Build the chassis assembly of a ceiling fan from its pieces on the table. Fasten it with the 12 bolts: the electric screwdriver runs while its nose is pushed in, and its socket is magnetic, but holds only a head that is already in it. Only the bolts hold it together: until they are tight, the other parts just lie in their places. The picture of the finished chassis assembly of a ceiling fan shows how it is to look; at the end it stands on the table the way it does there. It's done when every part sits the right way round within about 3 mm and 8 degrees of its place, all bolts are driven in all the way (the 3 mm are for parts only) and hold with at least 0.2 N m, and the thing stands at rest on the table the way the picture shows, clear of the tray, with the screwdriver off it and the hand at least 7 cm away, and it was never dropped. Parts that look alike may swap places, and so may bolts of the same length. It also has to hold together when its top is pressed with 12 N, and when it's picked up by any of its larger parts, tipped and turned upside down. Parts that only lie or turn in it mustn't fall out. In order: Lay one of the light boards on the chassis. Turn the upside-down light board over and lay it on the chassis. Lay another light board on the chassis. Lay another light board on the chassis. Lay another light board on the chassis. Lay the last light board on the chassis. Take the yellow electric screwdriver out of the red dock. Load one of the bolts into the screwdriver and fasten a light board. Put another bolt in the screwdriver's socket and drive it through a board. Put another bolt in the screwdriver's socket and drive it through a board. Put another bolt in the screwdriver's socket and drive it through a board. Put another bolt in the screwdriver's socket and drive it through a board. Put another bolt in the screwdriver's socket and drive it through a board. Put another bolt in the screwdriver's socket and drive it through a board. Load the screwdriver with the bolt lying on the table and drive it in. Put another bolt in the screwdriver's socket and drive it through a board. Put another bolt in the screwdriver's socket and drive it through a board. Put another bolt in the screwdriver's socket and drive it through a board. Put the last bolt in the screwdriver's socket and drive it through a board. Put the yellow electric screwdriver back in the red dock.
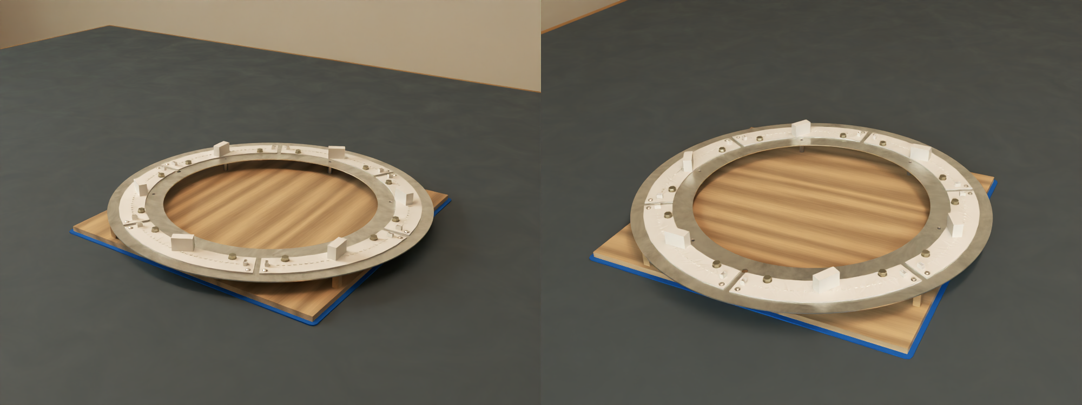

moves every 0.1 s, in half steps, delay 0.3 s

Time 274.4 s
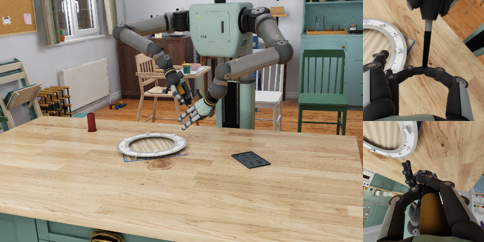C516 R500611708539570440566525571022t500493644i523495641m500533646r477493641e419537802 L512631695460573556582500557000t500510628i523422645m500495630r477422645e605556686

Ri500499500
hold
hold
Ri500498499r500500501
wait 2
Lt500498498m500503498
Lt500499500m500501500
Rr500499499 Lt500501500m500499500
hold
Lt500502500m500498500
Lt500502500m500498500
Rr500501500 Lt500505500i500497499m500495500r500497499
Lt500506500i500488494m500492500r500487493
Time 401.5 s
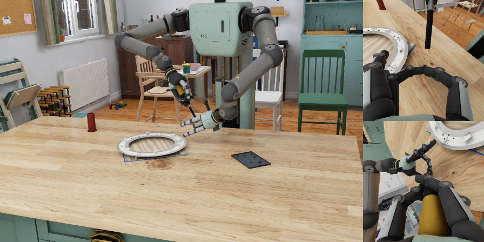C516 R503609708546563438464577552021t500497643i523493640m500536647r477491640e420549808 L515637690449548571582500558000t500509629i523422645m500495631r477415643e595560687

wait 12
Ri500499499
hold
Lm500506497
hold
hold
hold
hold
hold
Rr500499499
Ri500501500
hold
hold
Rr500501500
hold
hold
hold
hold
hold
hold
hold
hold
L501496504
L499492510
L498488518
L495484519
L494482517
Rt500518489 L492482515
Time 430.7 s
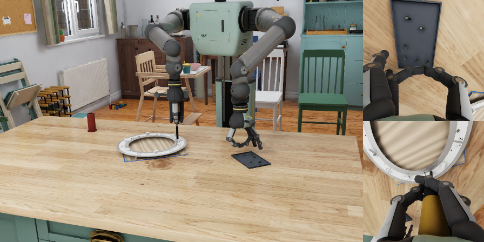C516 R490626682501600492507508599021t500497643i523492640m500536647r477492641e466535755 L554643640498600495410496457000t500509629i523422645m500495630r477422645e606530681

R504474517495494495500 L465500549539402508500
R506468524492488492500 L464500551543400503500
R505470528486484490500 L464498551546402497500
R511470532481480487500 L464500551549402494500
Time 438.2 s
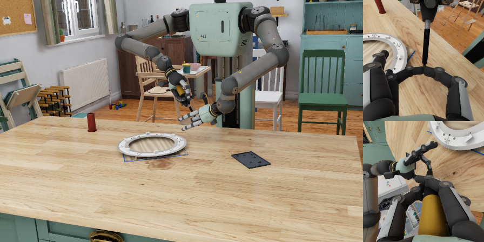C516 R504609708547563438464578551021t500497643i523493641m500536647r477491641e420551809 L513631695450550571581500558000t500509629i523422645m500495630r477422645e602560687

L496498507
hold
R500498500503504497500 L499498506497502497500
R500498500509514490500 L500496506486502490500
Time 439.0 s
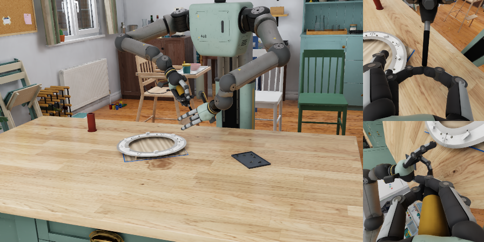C516 R503608708545563437477577560021t500497643i523493641m500536647r477491641e420551809 L512631695454561565582500558000t500509629i523422645m500495630r477422645e604558687

R494500499519534474500 L500494502485500488500
R494502499519536472500
R494502499520536470500
R496502501522538469500 L501496502
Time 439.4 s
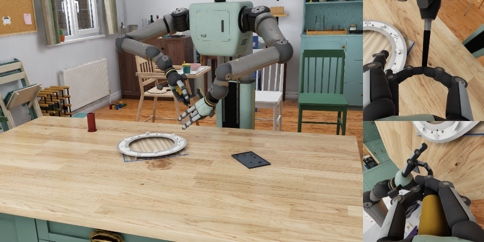C516 R502609707543563435502571571021t500497643i523493641m500536647r477491641e421553810 L512631695461573556582500557000t500509629i523422645m500495630r477422645e605555686

R496504501523540467500
R496504501522540469500
R495504503522538469500
R495504503522538469500e503506497 L501498502
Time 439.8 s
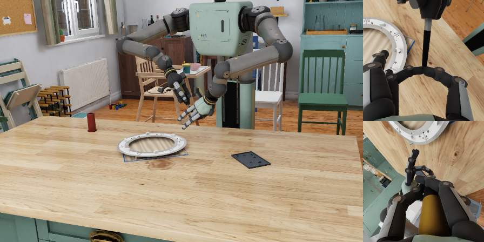C516 R500609707540564434538554575021t500497643i523492640m500536647r477491641e421556811 L512631695461574555582500557000t500509629i523422645m500495630r477422645e605555686

R497504503519532474500r500500501
R500502502510518486500
hold
Rr500499499
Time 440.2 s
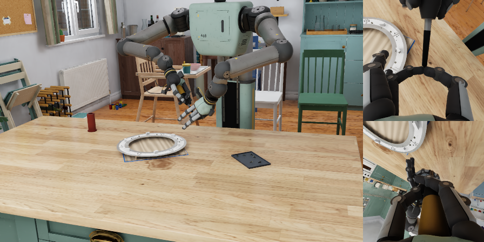C516 R499610707536566434568529567021t500497643i523492640m500536647r477491641e422558811 L513631695461574555582500557000t500509629i523422645m500495631r477422645e605555686

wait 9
Lm500508494
hold
hold
hold
hold
Lt500497498
Lm500507495
Lt500499499m500503498
Lt500501500m500499500
hold
Lt500501500m500499500
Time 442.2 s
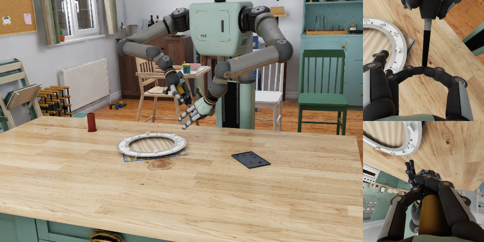C516 R499611707536566434569529567021t500497643i523492640m500536647r477491641e422558812 L513631695461574555582500557000t500509629i523422645m500495630r477422645e605555686

Lt500502500m500499500
Lt500503500m500497500
Lt500507500i500495498m500492500r500495498
Li500486492m500491500r500486492
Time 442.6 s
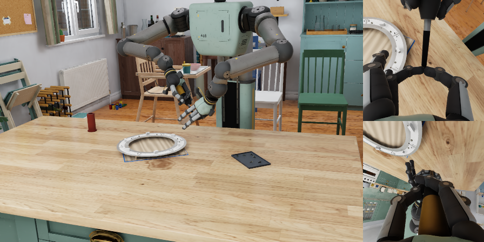C516 R499611707536566434569529567021t500497643i523492640m500536647r477491641e422558812 L513631695461574555582500557000t500510629i523422645m500494631r477422645e605555686

Lt500504500i500483491m500494500r500483491
Lt500501500i500484490m500498500r500484490
Li500488491r500488491
Li500495495r500495495
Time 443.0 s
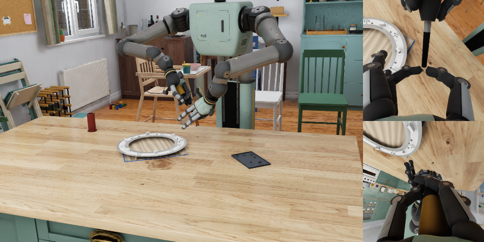C516 R499611707536566434569529567021t500497643i523492640m500536647r477491641e422558811 L512630695461574555582500557011t500515629i523414641m500486630r477414641e605555686

R499494506 Li500496496r500496497
R498490508 Li500497498r500497498
R495484511 Li500494495
R490480514 Li500494494r500496496
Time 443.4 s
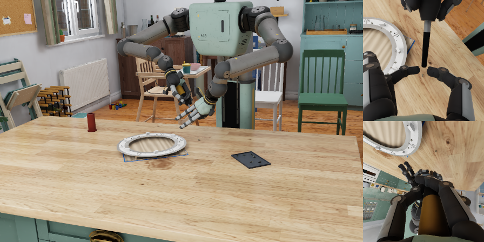C516 R499611707536566434569529567021t500497643i523492640m500536647r477491641e422558812 L512630695461574555582500557012t500516629i523403634m500486631r477403634e605555686

R490482516 Li500497497
R493486513 Lr500497497
Li500496497
R500494502 Li500496496
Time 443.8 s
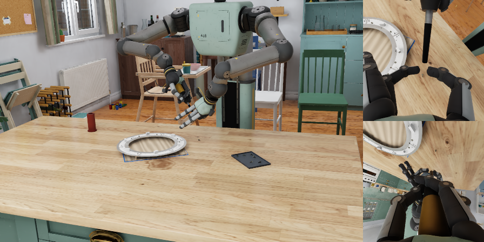C516 R497607710536566434569529567021t500497643i523492640m500536647r477491641e421556814 L513630695461574555582500557012t500516629i523399631m500486631r477399631e605555686

Li500497497
Li500499499
R501498504
hold
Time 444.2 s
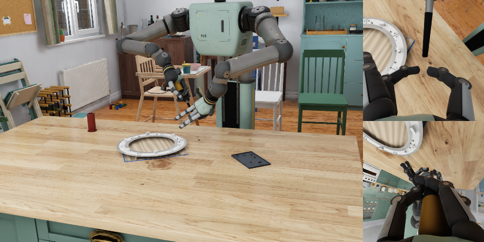C516 R497607710536566434569529567021t500497643i523492640m500536647r477491641e420555815 L513631695461574555582500557012t500516629i523398629m500486631r477398629e605555686

hold
hold
hold
hold
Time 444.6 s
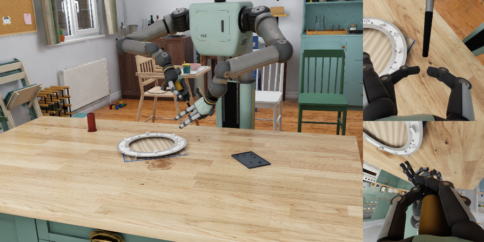C516 R497607710536566434569529567021t500497643i523492640m500536647r477491641e420555815 L512630695461574555582500557012t500516629i523397629m500486631r477398629e605555686

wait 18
L501500502
R499496504 L505506497
R497494503501498502500 L511512488498498500500
R493496502502498507500 L523520475497496497500
R491498502504496509500 L535524459494494492500
R487500501505494514500 L547524446491490485500
R484502500506492518500 L555518436488486481500
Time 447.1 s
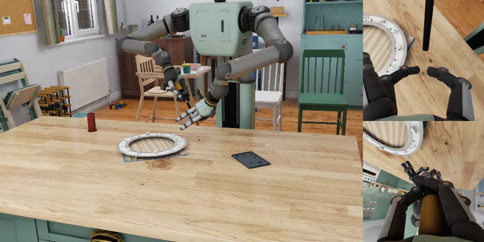C516 R496607711535568435567530568021t500497643i523492640m500536647r477491641e420554814 L516634691462575553581499559012t500516629i523397629m500486631r477398629e606555686

R480504499507490522500 L561510431485482478500e510474492
R476506496510486527500 L564504427484480475500
R475510494513484532500 L564504427481480477500
R472514489514482534500r500501500 L563504429481478477500
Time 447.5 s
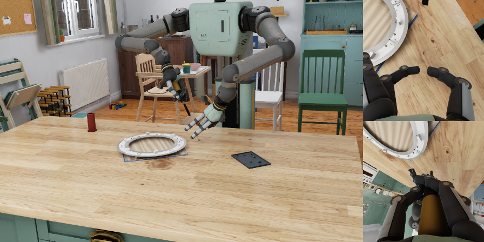C516 R491608710529575441557536574021t500497643i523492640m500536647r477491641e420551810 L528638676468585542573494568012t500516629i523397629m500486631r477398629e608552685

R472514487514480533500 L563504429481478479500
R474514489515480531500 L561504429479478478500
R473514491515482531500 L561504429479478478500
R473514491515482531500 L560504433480478481500
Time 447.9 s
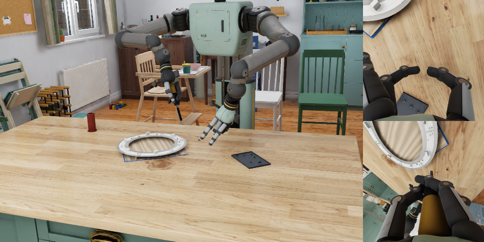C516 R485612708517586452537539584021t500497643i523492640m500536647r477491641e423544798 L542640659477594525559493580012t500516629i523397629m500486631r477398629e612547685

R477512492516482527500 L555512438481480485500
R481510493514484520500 L549520446483482487500
R484508496511488515500 L536526462488488491500
R486506499509492513500 L522526477491492496500e490504499
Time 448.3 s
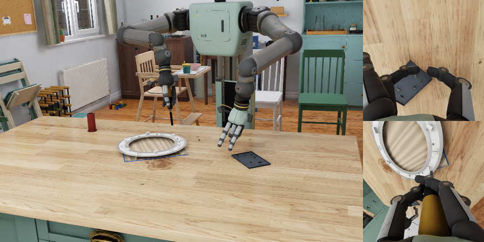C516 R480615706505593463518536591021t500497643i523492640m500536647r477492641e428539787 L554642645486598511547497588012t500516629i523397629m500486631r477398629e615546685

R492502500506494510500 L511520490
R496500501502496507500 L505514497
L501508502
hold
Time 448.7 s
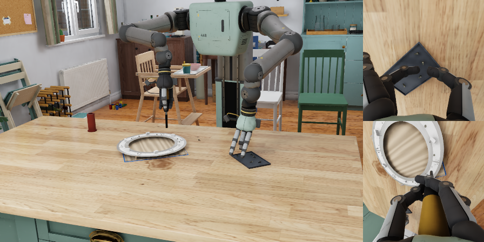C516 R477617704499595469508531595021t500497643i523492640m500536647r477492641e431536782 L559647639490599504541501591012t500516629i523397629m500486631r477398629e614546685

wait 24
Rr500501501
hold
hold
hold
Rr500499500
hold
hold
hold
hold
hold
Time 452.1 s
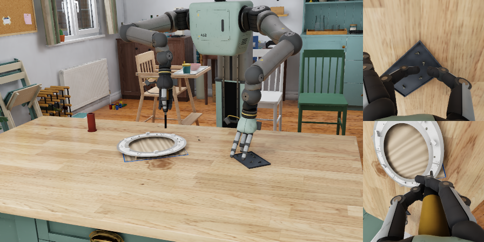C516 R477617704497595469507531595021t500497643i523492640m500536647r477491641e432536781 L560649639490599503541501591012t500516629i523397629m500486631r477398629e614547685

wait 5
R500500502 L501500502
R498504500 L501506502
R498512500 L499514504
R498518500r500499499 L499520504
R500518500 L501520504
R500514500 L501516504
R500508500i500500501 L499510504
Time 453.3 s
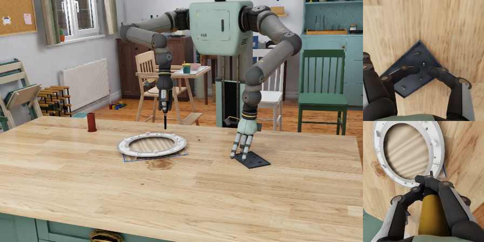C516 R477620704497595469507531595021t500497643i523492640m500536647r477491641e432538781 L560652639490599503541501591012t500516629i523397629m500486631r477398629e613549685

R500504502 L499504504
R500502502r500501500 L500500502t500496500m500504500
R500502502i500499499 Lm500505500
R499500504
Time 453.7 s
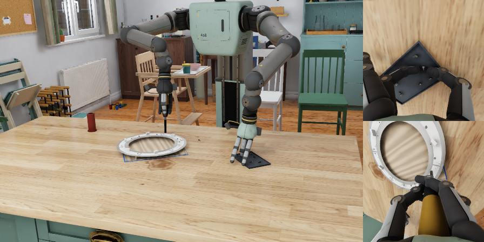C516 R477623703498595469507531595021t500497643i523493641m500536647r477491641e433539781 L560655639490599503541501591012t500515628i523397629m500486630r477398629e612550685

Lt500497501m500505501
R500498506 Lt500497501m500504501
R500498508 Lt500497501m500504501
R500498508 Lt500496500m500504500
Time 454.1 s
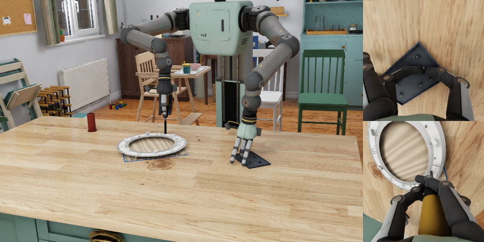C516 R476624703498595469507531595021t500497643i523492641m500536647r477491641e433540781 L560655639490599503541501591004t500512628i523397629m500490630r477398629e612550685

R500498508 Lt500500499i500501501m500502499
R500498502504500499500 Lt500498498i500504503m500505497r500503503
R496498491513500499500 L501498502t500497497i500506505m500507495r500506505
R496496483517500498500e529482460 L501494502t500496498i500506505m500507496
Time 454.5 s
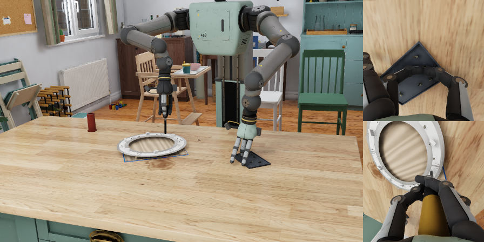C516 R477624704497595469507531595021t500497643i523492641m500536647r477491641e432540781 L560655639490599503541501591000t500509629i523397629m500494631r477398629e612550685

R499496481519500497500 L501492502i500506505r500506505
R499498481519500497500e538478456 L501484504i500506505r500506505
R496498483517500496500e542474457 L501472504i500507505r500506505e495484497
R497498489513500497500 L499470504i500507504r500506505
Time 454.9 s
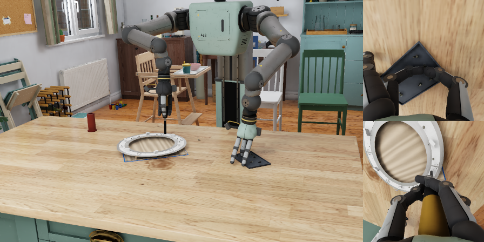C516 R476624702499598478508522597021t500497643i523492641m500536647r477491641e437537775 L560655638490599503541501591000t500509628i523403634m500495630r477401632e613551685

R499496498e519484482 L497474503500498500500i500507504r500507505
L499484504i500507504r500506504
Li500507504r500503502
Li500507504r500503502
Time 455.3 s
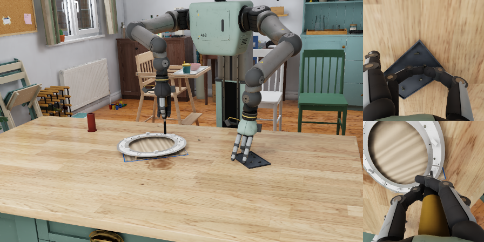C516 R476625698501599490508510599021t500497643i523492641m500536647r477491641e443533768 L560650639490599503541501591000t500509628i523411639m500495630r477407637e614547685

Lr500503502
Li500504501r500502501
hold
R500500502 Li500502501
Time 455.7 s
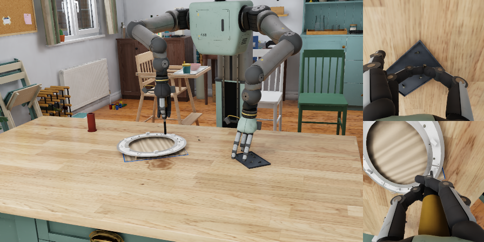C516 R475624698501599489508510599021t500497643i523492641m500536647r477491641e443532769 L560649639490599503540501592000t500509628i523419644m500495630r477412641e614547685

R500504502 Lr500502501
R499508504 Lr500503501
R501510504 Lr500503502
R501512504r500501501 Lr500503501
